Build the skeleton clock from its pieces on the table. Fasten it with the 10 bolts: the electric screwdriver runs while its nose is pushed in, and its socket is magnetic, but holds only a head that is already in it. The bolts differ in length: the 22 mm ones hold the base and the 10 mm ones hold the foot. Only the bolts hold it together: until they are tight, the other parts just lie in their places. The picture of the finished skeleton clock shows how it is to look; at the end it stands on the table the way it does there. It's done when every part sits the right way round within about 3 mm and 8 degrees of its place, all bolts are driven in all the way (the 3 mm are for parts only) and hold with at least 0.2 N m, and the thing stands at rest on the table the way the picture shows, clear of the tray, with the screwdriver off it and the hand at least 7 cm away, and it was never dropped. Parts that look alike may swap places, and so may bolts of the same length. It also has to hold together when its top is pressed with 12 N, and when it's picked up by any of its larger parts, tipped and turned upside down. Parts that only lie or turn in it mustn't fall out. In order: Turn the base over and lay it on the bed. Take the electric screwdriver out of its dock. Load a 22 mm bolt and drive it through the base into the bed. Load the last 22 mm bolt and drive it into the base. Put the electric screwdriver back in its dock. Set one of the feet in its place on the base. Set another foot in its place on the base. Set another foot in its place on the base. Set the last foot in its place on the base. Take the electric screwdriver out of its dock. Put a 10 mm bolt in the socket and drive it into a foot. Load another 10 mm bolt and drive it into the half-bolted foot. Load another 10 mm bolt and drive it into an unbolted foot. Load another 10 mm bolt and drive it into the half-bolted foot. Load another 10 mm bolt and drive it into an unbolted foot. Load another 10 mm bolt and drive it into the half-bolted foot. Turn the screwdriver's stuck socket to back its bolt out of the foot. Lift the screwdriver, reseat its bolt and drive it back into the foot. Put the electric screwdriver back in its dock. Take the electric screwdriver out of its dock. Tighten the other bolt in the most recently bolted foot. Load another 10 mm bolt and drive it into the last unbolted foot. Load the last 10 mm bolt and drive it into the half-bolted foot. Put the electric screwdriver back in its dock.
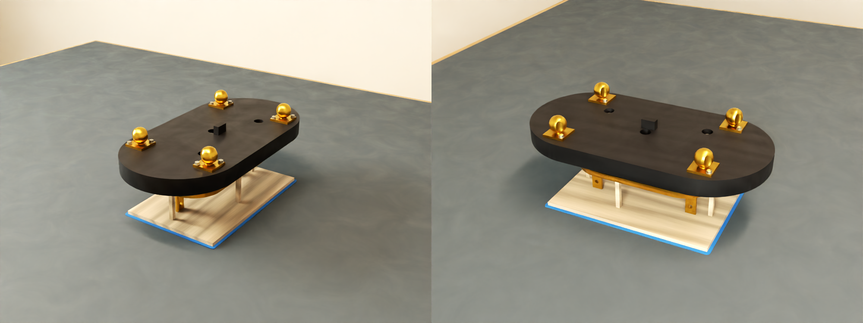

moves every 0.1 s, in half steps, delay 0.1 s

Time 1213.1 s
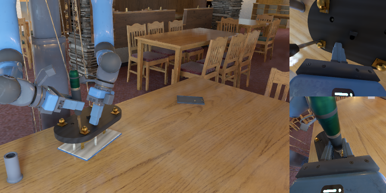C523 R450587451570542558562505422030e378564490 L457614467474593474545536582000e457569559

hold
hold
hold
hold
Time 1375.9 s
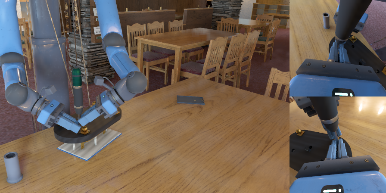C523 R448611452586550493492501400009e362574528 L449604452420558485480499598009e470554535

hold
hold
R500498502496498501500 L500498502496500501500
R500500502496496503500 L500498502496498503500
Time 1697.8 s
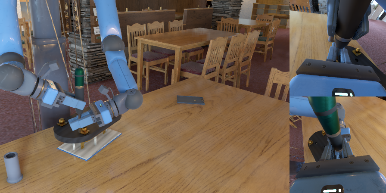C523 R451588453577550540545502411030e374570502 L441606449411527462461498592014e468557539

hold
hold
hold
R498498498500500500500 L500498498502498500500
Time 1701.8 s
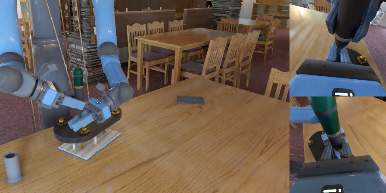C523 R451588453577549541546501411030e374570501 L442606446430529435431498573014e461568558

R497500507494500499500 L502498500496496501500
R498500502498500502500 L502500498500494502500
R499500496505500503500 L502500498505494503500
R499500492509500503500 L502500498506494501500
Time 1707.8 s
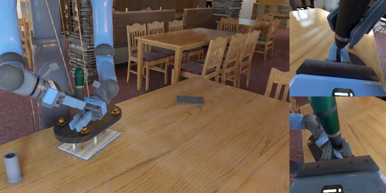C523 R451588453577551539545501411030e374570502 L445606445459528413409496542014e454572572

hold
hold
L498500500
hold
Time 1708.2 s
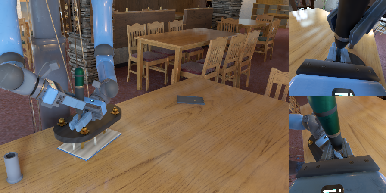C523 R451588453576551539545502411030e374570502 L445606445459528413409496542014e454572572

hold
hold
hold
hold
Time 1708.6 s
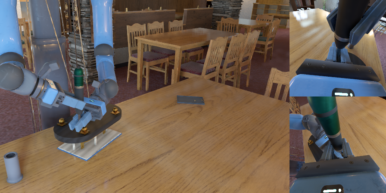C523 R451588453576552540545502411030e374570502 L445606444459527413409496542014e454572572

hold
hold
hold
hold
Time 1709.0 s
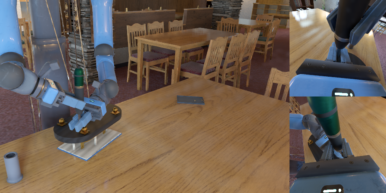C523 R451588453576552540545502411029e374570502 L445606444459527413409496542014e454572571

R502498502
hold
R502498500500500498500
R502500502 L501500506500502500514
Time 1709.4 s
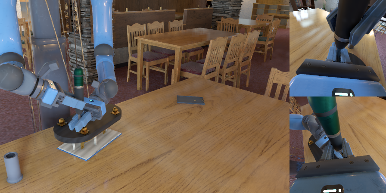C523 R451588453576551540545502411029e374570502 L445606444459528413409496542014e454572572

R500498502 L501500506500500498505
R500498502499500496500 L499500506500510498500
R500498502499500496500 L495500507499524496500
L493500507499534496500
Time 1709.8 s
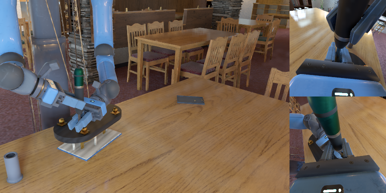C523 R451588453576552539545502411029e374570502 L444606445454528416412496547019e455572571

R498498502 L491500505500538498500
L491500507500540500500
R498498500 L493500507500540500500
R496498501499498496500 L493500507500540498500
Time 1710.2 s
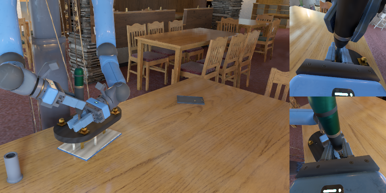C523 R451588453576551540545502411029e374570502 L442606446433528432428498570019e459570562

L493498509500538498500
R496496501497500494500 L493496509502538500500
L493498509502538500500
L495498509500530500500
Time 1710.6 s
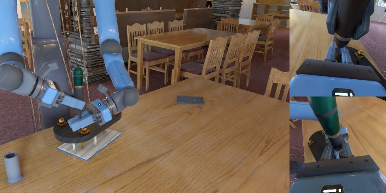C523 R451588453577551540545501411029e374570502 L441606448416528454451499587019e465563548

R498498500 L497498505500514500500
L498500502
L498500502
L500498500500500500481
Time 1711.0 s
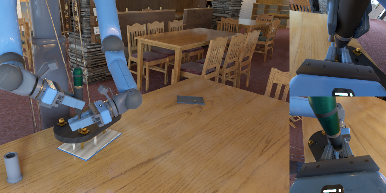C523 R451588453577550540545502411029e374570502 L441606449412528462460499592019e468558540

hold
hold
hold
L500500500
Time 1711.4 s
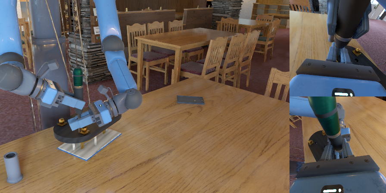C523 R451588453577550540545502411029e374570502 L441606449412528462460499592014e468557540

hold
L502500500500500498500
hold
hold
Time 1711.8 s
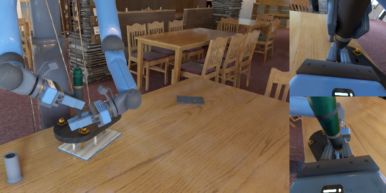C523 R451588453576551540546502411029e374570502 L440606449411527462461498592014e468557539

hold
hold
hold
hold
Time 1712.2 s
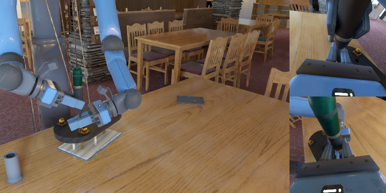C523 R451588453577551539545502411030e374570502 L440606449412528462460499592014e468557540

hold
hold
hold
hold
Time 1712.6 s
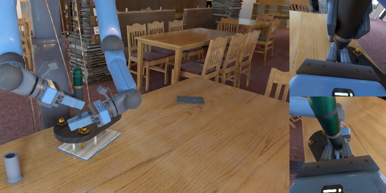C523 R451588453576551540545502411029e374570502 L440606449411528463461499592014e468557539

hold
hold
R500500500499500496500 L506498501502496500500
R500500498501500496500 L508498501502494500500
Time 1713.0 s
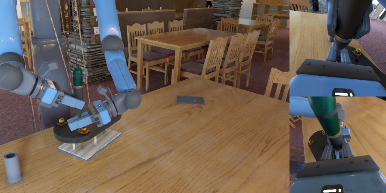C523 R451588453576551540545502411029e374570502 L440606449412528462460498592014e468557539

R496500501499500492500 L506498501500492498500
R496498503 L506498501497492496500
R497500505495500493500 L506498501495490497500
R497500505493500495500 L506498501496492499500
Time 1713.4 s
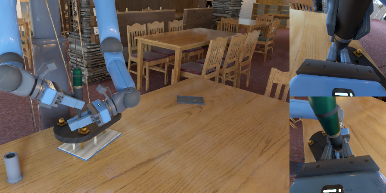C523 R451587453577549540545502411029e374570502 L440606448414529458455499590014e467560543

R500500502496498499500 L508500499498492500500
R502500500500498500500 L508500499502492502500
R499500496502498498500 L506500497502492502500
R497500496503498495500 L506498497502490500500
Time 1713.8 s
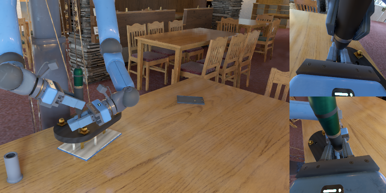C523 R451588453577550540545502411029e374570502 L441606448416528453450498587014e466562546

R498500498499500494500 L506498499500490498500
R497500505495500493500 L506498501497492496500
R497498507493500493500 L506498501495492497500
R497500507491500493500 L508498501496492499500
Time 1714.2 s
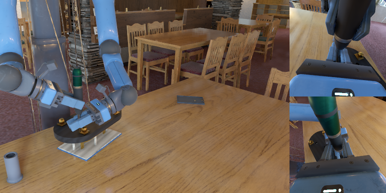C523 R450588453577549540545502411029e374570502 L441606447420529448445498584014e464564549

R501500504495498497500 L508496501498492500500
R502500500500498500500 L508496501500492502500
R502500498502500498500 L508498501502492502500
R499500496501500496500 L508498499502492500500
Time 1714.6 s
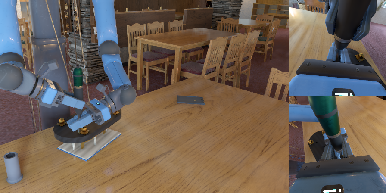C523 R451587453576550541546503411029e374570502 L441606447422528443441497580014e463565552

R498500500499500494500 L506498499500492498500
R496500503495500493500 L508498501497490496500
R497500505493500493500 L506498501495492497500
R499500506491500493500 L507498503495492497500
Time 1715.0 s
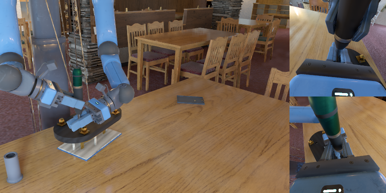C523 R450587453577550540545502411030e374570502 L441606447426529439436498577014e462567555

R501500504495500497500 L508498501498490498500
R504502497500498498500 L508498501500490502500
R503502495502498498500 L506498501502492502500
R501500496501500496500 L506498501502492500500
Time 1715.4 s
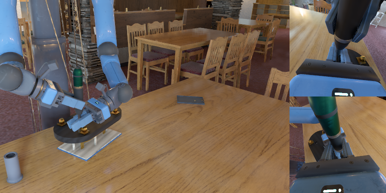C523 R451588453576550541546503411030e374570502 L442606446430528435431497573014e461568558

R498500498499502494500 L504498501499492496500
R496500503495502495500 L504498501497492496500
R497500507491500493500 L505498503495494497500
R497502509491500493500 L507498503493492497500
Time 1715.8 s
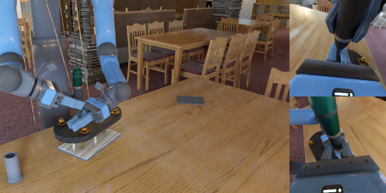C523 R450588453577549540545502411030e374570501 L442606446434529431427497569014e459569560

R499500504495498497500 L506500501498490498500
R502500500498498500500 L506500499500492502500
R504502497502500500500 L506500501502492502500
R501500496503498495500 L506500501502492500500
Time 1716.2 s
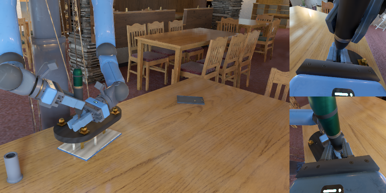C523 R451588453577551540545502411029e374570502 L443606446437528427424497564014e458570563

R498500500499498492500 L506500501499492496500
R497500505495502493500 L504500501497492496500
R497500507491502493500 L505498503495490497500
R499502506491500493500 L505498503495490497500
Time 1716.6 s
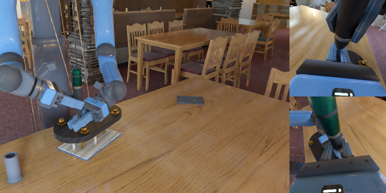C523 R450587453577549540545502411029e374570502 L443606445443529423420498560014e457571565

R501502504495498497500 L504500501498492500500
R502500500498498498500 L504500501500492500500
R504500497501500496500 L506500501502490500500
R503500495503500495500 L504502499502494500500
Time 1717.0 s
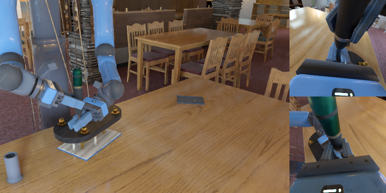C523 R450588453576551540545502411029e374570502 L443606445447528420416498554014e456571567

R500500500499500494500 L504500501500492498500
R499500504495500493500 L504500501497492496500
R499502506493502493500 L504500501495492497500
R497500507491500491500 L506500501495492497500
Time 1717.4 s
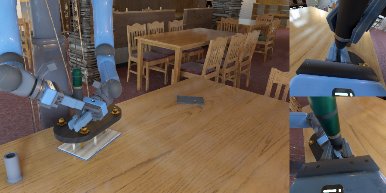C523 R450588453577550540545502411029e374570501 L444606445452529417413498550014e455572569

R501500504493500497500 L506500501498492498500
R504500499498498498500 L508500501502490500500
R502500498502498498500 L506502499502492500500
R500500498 L504500499502492498500
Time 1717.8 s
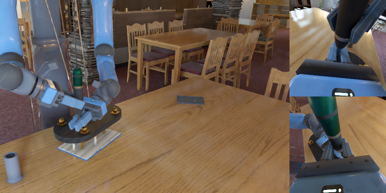C523 R451587453576551540545503411030e374570502 L444606445456528415411497545014e455572571

R500502502 L504500499498494498500
R501502504495500495500
hold
hold
